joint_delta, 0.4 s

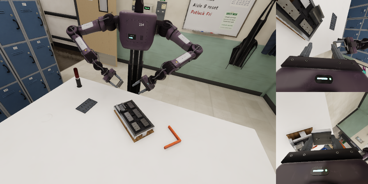R joints 40 70 -74 117 -37 12 77, 349 -104 165, 1 76 -65, -73 45 51, 62. L joints 54 55 -77 105 -45 12 -57, 432 56 189, 0 -74 -67, -15 -66 74, 67. Torso joints 820. Base. Camera 1203 79 753, -79 -1 -61, -8 99 9

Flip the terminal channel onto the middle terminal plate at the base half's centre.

R439428530423655719424490 L358584571505641713641500 B500500500
